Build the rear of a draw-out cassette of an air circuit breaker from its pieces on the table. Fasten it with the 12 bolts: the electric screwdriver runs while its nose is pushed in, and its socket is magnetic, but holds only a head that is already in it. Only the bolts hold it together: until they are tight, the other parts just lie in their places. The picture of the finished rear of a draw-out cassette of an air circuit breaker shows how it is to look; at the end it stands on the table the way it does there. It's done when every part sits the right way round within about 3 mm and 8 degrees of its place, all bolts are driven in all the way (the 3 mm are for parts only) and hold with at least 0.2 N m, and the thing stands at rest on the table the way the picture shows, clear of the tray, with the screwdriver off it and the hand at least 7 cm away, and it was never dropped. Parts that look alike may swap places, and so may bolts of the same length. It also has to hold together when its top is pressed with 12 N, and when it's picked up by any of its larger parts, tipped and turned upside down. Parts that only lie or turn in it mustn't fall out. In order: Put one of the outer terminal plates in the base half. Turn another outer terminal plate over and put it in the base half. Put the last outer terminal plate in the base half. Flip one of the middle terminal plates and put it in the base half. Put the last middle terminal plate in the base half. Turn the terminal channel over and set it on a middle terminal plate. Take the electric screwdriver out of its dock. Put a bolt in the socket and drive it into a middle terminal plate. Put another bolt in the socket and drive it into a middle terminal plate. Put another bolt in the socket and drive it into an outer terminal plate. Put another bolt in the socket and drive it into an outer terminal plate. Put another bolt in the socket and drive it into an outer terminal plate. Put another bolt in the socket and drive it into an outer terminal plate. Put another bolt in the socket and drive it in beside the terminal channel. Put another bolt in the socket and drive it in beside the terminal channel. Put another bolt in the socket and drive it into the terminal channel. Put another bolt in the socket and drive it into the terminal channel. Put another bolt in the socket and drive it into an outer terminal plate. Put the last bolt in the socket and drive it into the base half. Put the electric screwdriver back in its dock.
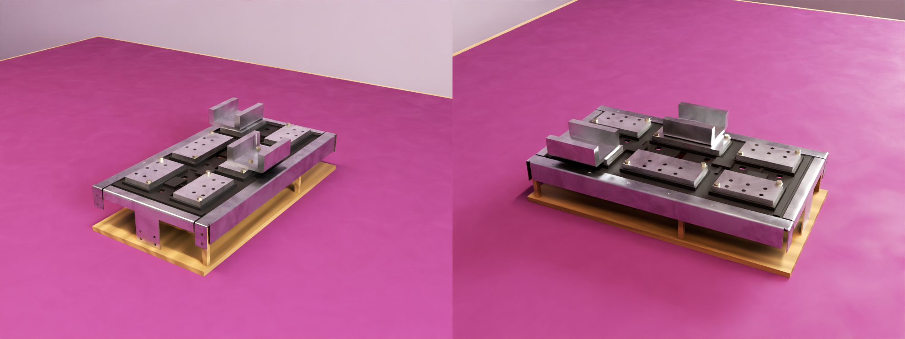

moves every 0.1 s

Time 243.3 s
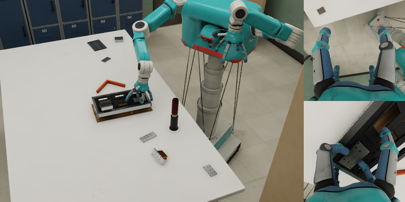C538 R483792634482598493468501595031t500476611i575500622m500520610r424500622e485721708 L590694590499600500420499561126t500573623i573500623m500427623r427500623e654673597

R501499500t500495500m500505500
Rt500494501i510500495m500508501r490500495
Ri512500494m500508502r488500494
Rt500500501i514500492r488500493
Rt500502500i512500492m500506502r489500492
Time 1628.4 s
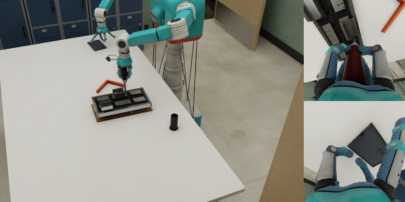C538 R411793812500600500449500586013t500487611i596500608m500513611r408500612e439717875 L463762649498600500428499569026t500521622i520500622m500481622r481500622e532686641

Li462493470m499539469r538493470
Li462493470m499539469r538493470
L501505500i462493470m499539469r538493470
Li462493470m499539469r538493470
Li462493470m499539469r538493470
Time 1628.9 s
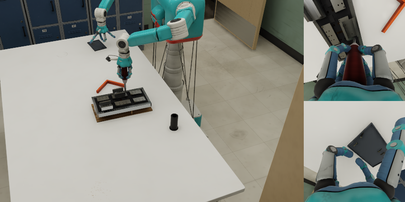C538 R411793812500600500449500586013t500487611i596500608m500513611r408500612e439717875 L463762649498600500428499569026t500521622i520500622m500481622r481500622e532686641

L501505500i462493470m499539469r538493470
Li462493470m499539469r538493470
Li462493470m499539469r538493470
L501505500i462493470m499539469r538493470
Li462493470m499539469r538493470
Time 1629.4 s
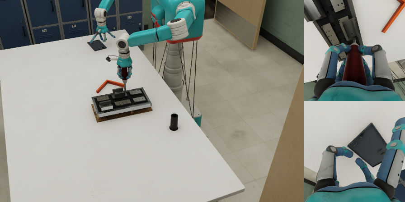C538 R411793812500600500449500586013t500487611i596500608m500513611r408500612e439717875 L463762649498600500428499569026t500521622i520500622m500481622r481500622e532686641

L501505500i462493470m499539469r538493470
Li462493470m499539469r538493470
Li462493470m499539469r538493470
L501505500i462493470m499539469r538493470
Li462493470m499539469r538493470
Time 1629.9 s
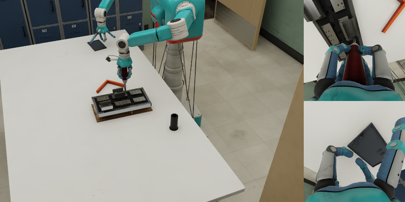C538 R411793812500600500449500586013t500487611i596500608m500513611r408500612e439717875 L463762649498600500428499569026t500521622i520500622m500481622r481500622e532686641

L501505500i462493470m499539469r538493470
Li462493470m499539469r538493470
Li462493470m499539469r538493470
L501506500i462493470m499539469r538493470
Li462493470m499539469r538493470
